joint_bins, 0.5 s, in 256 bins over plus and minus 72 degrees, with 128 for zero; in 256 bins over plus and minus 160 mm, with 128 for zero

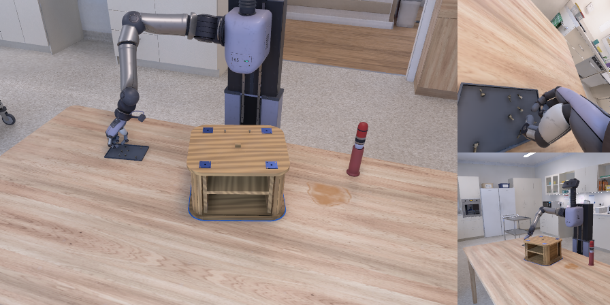R joints 116 65 20 99 53 38 -84, 455 -381 22, -13 9 -99, 79 -60 -15, 3, tips 15 28 91, 15 50 91, 6 36 62, -8 34 56. Torso joints 777. Base. Camera 1616 436 912, -79 -25 -56, -31 95 1

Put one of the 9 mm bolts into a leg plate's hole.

122 124 131 126 126 126 134 9 128 128 128 128 128 128 128 128 128 128 128 128 128 128 128 128
